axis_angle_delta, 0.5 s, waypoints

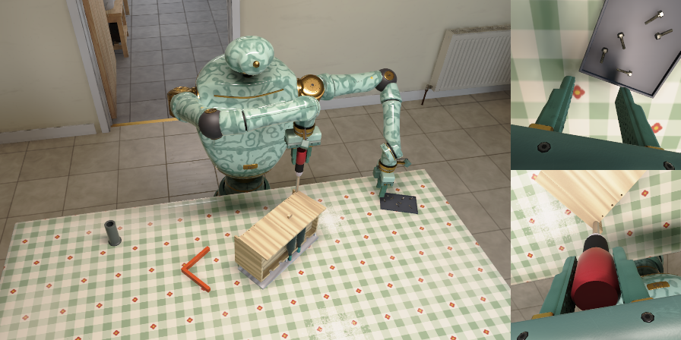R 387 130 336, -1 0 -100, 1 -100 0, 36. L 298 519 39, 0 0 -100, 98 -21 0, 44. Base. Camera 1487 -243 1318, -73 14 -67, 18 98 1

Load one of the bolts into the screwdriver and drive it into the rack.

right position: -0.1 0.0 -0.3; rotation: 0.77 -0.63 -0.04 0.4; gripper: 0.0
left position: 0.0 0.0 0.0
base: 0.0 0.0 0.0
